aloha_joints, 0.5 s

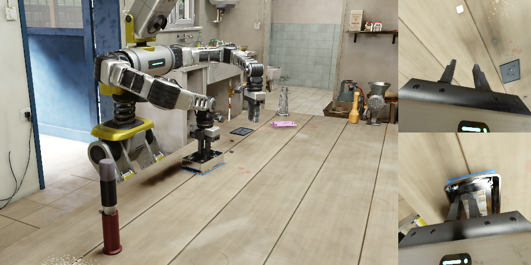R joints 81 19 -107 109 -103 72 11, 330 -13 31, -4 5 -100, 99 -15 -5, 17. L joints 93 57 -100 106 -91 82 -86, 431 259 132, 1 0 -100, -71 70 -1, 40. Torso joints 380. Base. Camera 967 -1302 553, -44 85 -29, 89 46 1
[1.624, 1.002, -1.747, 1.859, -1.580, 1.434, -1.493, 0.36, 1.410, 0.328, -1.862, 1.894, -1.790, 1.253, 0.187, 0.15, 0.380, 0.000, 0.000, 0.000]

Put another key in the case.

[1.624, 1.001, -1.747, 1.858, -1.580, 1.434, -1.493, 0.36, 1.399, 0.338, -1.869, 1.888, -1.800, 1.240, 0.175, 0.06, 0.380, 0.000, 0.000, 0.000]
